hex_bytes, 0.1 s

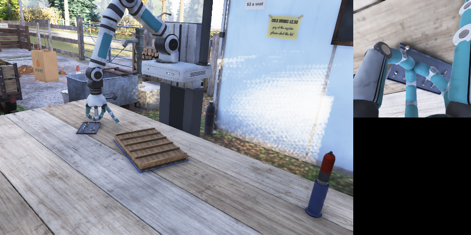R -395 505 1271, 1 100 1, -40 1 -92, 2, tips 0 -8 131, 102 -34 138, 7 8 133, -7 6 133, -102 -33 138. Base. Camera 1293, 2 34 94, 100 -5 0

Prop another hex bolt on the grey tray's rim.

7F47D580680E806A45FF8800800800800800800800800800800800800800800800800800800
